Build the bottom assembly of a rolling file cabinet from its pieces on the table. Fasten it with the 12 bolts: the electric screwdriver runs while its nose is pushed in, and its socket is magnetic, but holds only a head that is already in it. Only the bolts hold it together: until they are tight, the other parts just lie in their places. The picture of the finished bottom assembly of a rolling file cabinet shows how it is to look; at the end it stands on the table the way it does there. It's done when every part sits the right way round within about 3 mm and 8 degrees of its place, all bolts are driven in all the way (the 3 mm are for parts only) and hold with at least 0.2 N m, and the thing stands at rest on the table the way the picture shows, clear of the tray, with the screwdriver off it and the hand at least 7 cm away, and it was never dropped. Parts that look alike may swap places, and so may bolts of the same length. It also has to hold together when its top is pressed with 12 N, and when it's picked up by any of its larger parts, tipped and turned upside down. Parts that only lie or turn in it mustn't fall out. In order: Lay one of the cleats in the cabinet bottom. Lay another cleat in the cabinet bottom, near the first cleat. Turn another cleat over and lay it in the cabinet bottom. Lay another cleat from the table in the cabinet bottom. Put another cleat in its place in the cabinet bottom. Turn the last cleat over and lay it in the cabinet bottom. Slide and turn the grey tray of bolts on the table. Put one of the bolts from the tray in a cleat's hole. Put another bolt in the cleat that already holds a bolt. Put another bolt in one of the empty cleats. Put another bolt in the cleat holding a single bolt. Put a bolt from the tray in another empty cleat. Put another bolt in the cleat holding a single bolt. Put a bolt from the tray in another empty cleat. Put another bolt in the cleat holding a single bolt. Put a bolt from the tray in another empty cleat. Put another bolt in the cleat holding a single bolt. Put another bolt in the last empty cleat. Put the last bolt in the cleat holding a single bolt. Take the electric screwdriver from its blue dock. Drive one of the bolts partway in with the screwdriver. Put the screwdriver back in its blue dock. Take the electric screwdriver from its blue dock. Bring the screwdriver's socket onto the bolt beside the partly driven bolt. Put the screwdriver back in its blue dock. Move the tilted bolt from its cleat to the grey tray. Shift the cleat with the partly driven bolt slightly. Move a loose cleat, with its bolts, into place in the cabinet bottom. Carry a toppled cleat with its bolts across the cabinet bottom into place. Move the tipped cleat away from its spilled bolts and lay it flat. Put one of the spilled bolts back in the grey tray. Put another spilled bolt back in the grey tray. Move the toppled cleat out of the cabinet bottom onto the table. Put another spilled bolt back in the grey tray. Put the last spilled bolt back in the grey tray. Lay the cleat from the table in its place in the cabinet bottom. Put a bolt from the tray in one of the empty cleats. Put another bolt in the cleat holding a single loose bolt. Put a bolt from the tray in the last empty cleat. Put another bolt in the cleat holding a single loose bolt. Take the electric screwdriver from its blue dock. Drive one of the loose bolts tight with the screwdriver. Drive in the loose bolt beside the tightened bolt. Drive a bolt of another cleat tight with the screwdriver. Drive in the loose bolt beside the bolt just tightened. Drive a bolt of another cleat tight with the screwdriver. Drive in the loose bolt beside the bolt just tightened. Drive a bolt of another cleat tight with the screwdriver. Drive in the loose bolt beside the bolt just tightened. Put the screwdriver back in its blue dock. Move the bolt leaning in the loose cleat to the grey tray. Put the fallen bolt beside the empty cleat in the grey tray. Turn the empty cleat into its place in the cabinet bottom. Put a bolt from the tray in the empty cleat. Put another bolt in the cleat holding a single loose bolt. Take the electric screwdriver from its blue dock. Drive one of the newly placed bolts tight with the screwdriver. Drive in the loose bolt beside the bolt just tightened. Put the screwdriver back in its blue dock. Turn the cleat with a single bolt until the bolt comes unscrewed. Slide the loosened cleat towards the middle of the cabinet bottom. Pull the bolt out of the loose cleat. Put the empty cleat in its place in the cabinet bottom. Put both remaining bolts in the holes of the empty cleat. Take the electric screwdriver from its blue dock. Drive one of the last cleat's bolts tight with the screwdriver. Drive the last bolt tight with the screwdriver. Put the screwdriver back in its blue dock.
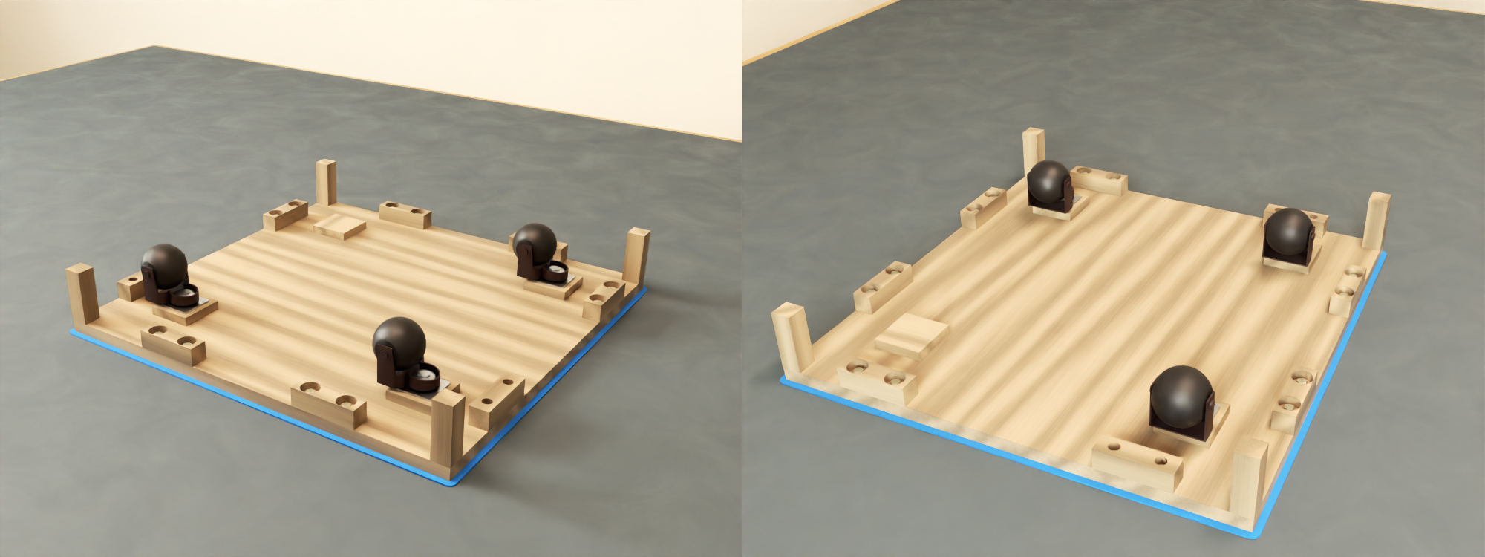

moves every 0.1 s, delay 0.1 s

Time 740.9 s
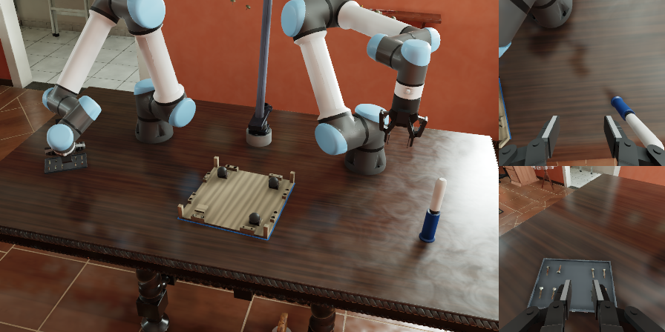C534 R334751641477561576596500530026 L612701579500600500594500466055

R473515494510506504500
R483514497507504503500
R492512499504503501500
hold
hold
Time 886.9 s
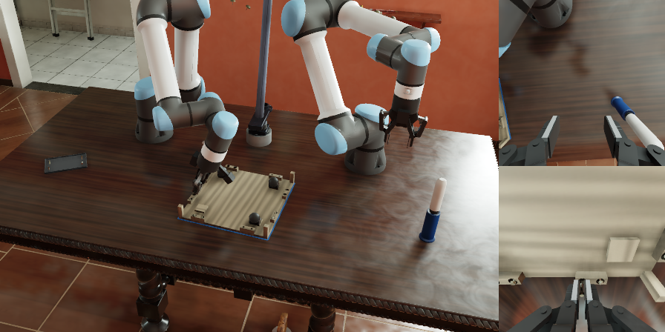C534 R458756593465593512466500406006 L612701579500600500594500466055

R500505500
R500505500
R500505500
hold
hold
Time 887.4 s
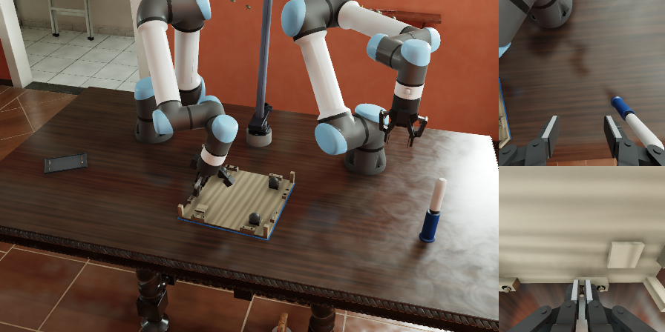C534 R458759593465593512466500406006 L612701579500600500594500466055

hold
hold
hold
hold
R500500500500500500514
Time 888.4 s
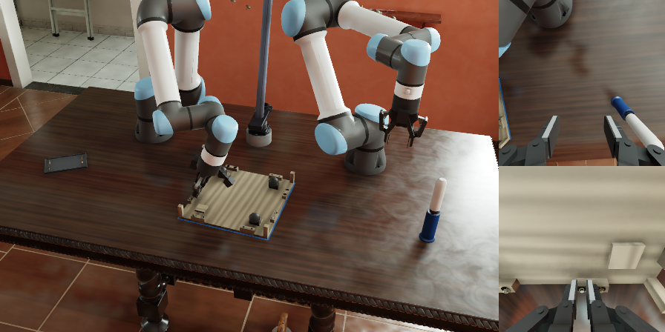C534 R458759593465593512466500406011 L612701579500600500594500466055

hold
hold
hold
hold
hold
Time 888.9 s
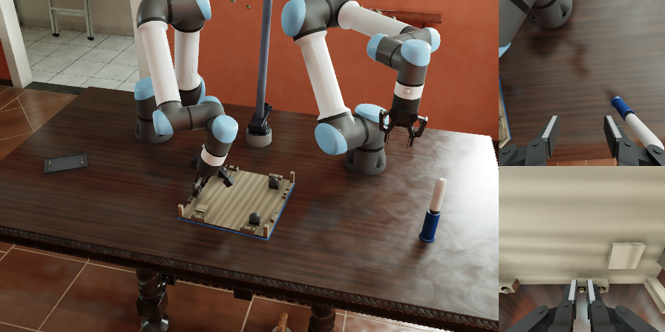C534 R458759593465593512466500406011 L612701579500600500594500466055

hold
hold
hold
hold
hold
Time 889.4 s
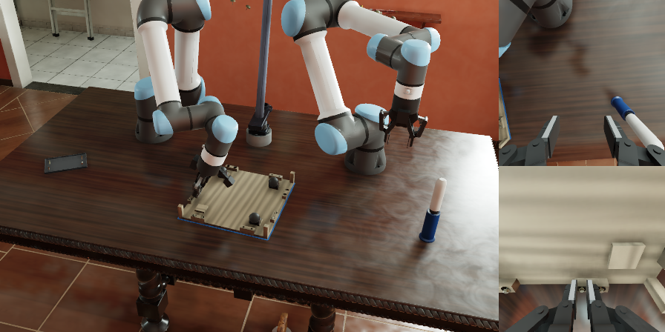C534 R458759593465593512466500406011 L612701579500600500594500466055

hold
hold
hold
hold
hold
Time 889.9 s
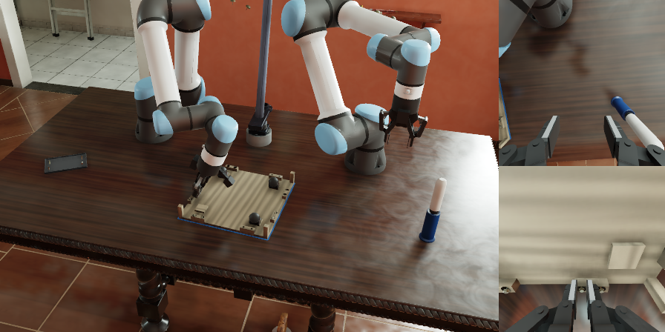C534 R458759593465593512466500406011 L612701579500600500594500466055

hold
hold
hold
hold
hold
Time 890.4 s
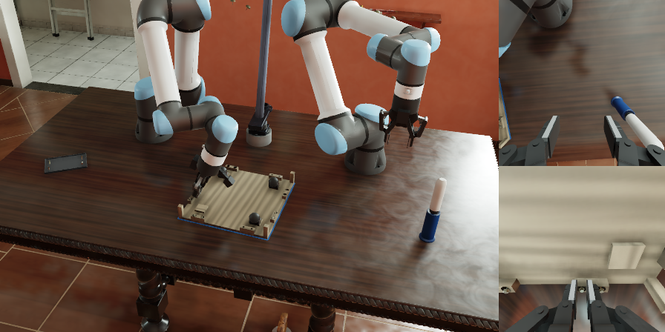C534 R458759593465593512466500406011 L612701579500600500594500466055

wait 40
R500499500
R500497500
R499492500
R498485501500501498500
R496478503499503495500
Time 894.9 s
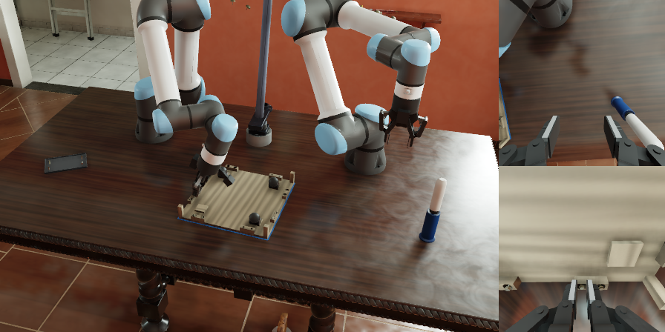C534 R458756593465593512466499406011 L612701579500600500594500466055

R490474506498504493500
R482474510498505491515
R474478515497506489500
R467485520496506488500
R461494524496507487500
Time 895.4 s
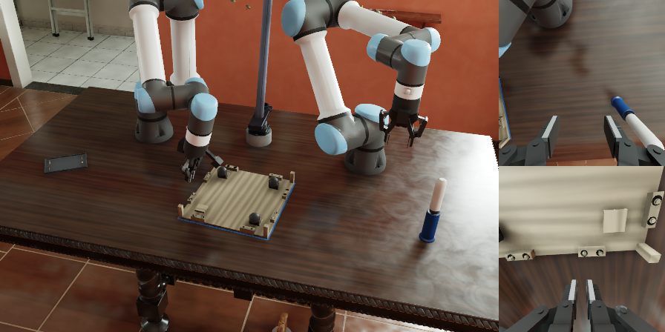C534 R449744599482598509458501409011 L612701579500600501594501466055

R458499526495507487500
R457501526495507488500
R457500526495507488500
R456500526495507488500
R456499526494508489500
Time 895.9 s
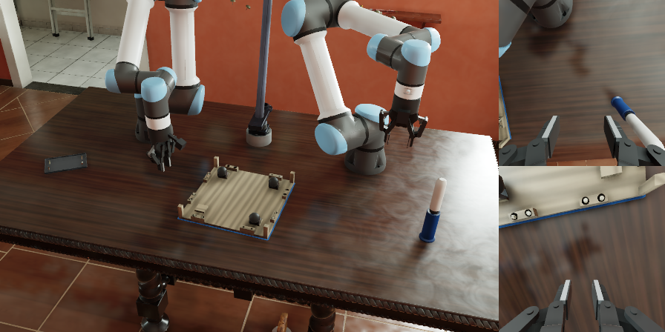C534 R426743613507600500447504415026 L612701579500600501594501466055

R455500526494508489500
R455500526494507489500
R455500527494507489500
R454499528494508489500
R454499527494508490500
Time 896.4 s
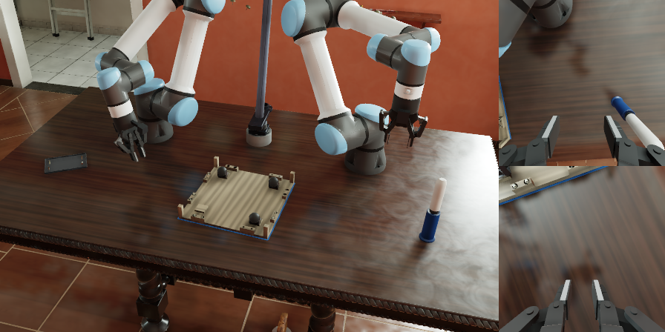C534 R401743628528595484437506423026 L612701579500600500594500466055

R455499526493507490500
R455499526493507489500
R455499526493507489500
R456500527493508489500
R457500526493508490500
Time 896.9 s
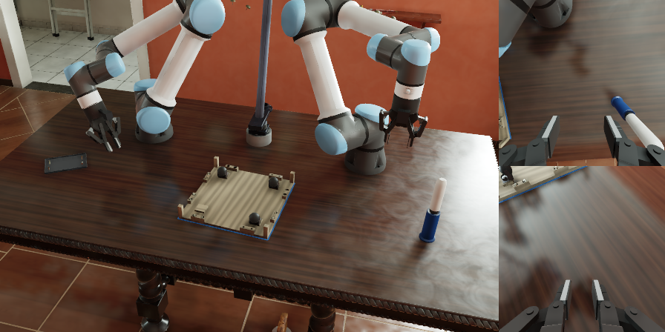C534 R377742642542584465427508432026 L612701579500600500594500466055

R456500525492507490500
R455500524491507490500
R456503524491507490500
R460508522491508491500
R466516518491508491500
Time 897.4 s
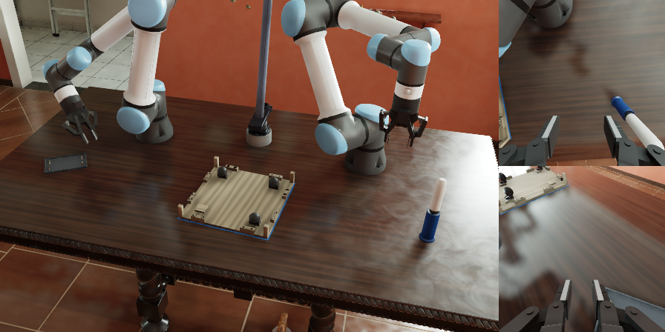C534 R354743655549568445420511441026 L612701579500600500594501466055

R475522513491507492500
R484526509492507493500
R491524505493506495500
R496519503496504497500
R498512501498502498500
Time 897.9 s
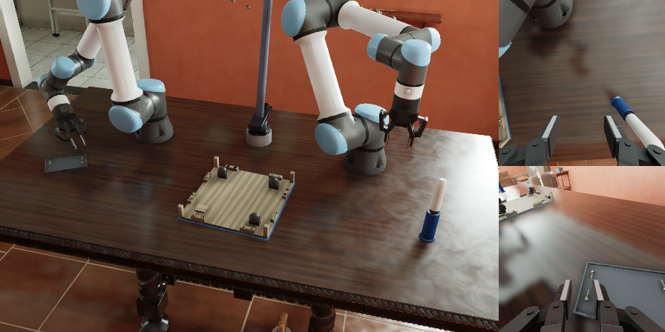C534 R343755661549551430415513450026 L612701579500600500594501466055

R499505500
R500501500
hold
hold
hold
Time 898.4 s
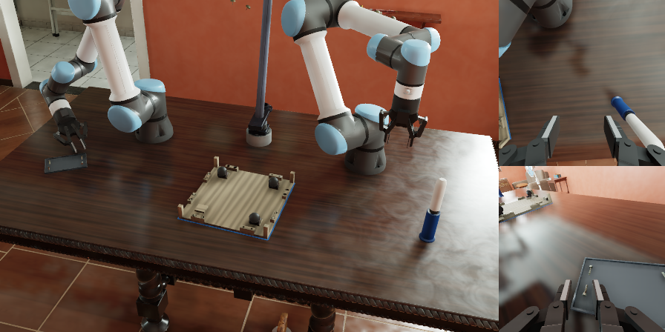C534 R343757661549550429414514451026 L612701579500600500594500466055

hold
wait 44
R500501499500500500484
R500502498
R501504497
R502507496
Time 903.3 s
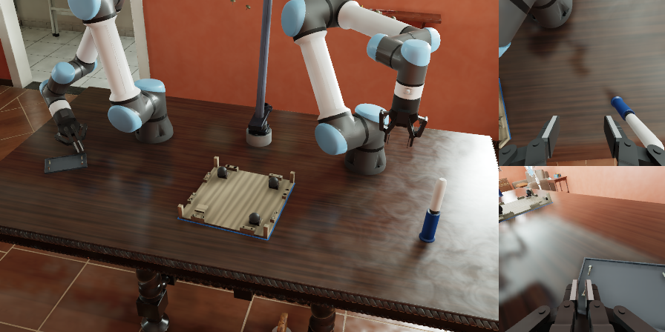C534 R343758660549550429414514450010 L612701579500600500594500466055

R502508496
R501507498
R500506500
R500504500
R500503500
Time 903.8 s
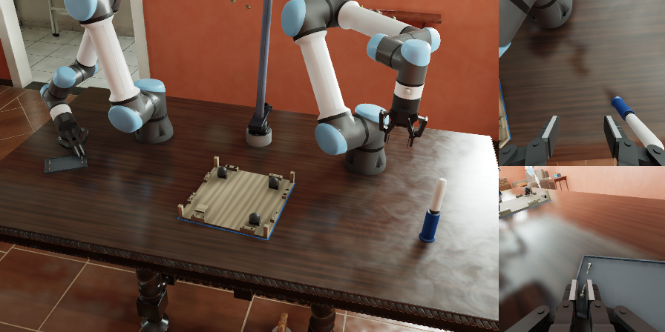C534 R344762659549550429414514450010 L612701579500600500594500466055

hold
R500500500
R498499499
R496499498
R496500498
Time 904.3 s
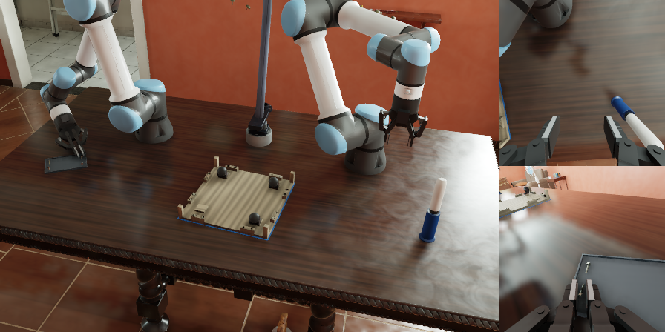C534 R343762659549550429414514451010 L612701579500600500594500466055

R498500499499500501500
R499501500497500504500
R500501500496500507500
R501502500496500508500
R501502500496500507500
